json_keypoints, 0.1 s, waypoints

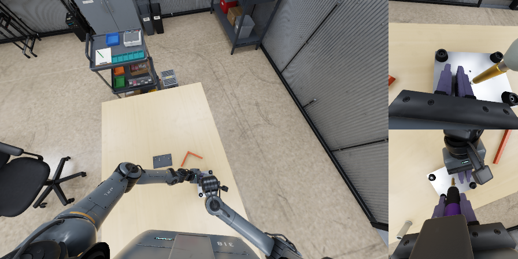R 201 -68 215, 0 0 -100, 100 0 0, 29. L 245 -72 61, 4 -77 -63, -100 -5 0, 13. Base. Camera 216 4 1055, 36 2 -93, 7 -100 0
{"right": {"points": [201.4, -67.3, 334.9, 176.6, -67.5, 214.9, 225.9, -67.7, 214.9]}, "left": {"points": [239.9, 21.0, 137.2, 228.1, -72.7, 61.2, 261.4, -70.9, 61.2]}, "base": [0.0, 0.0, 0.000]}

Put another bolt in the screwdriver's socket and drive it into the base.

{"right": {"points": [201.8, -68.3, 353.9, 191.3, -68.6, 233.9, 211.3, -68.7, 233.9]}, "left": {"points": [239.1, 24.9, 142.3, 226.8, -67.9, 65.5, 260.1, -66.0, 65.0]}, "base": [-0.1, -0.1, 0.000]}
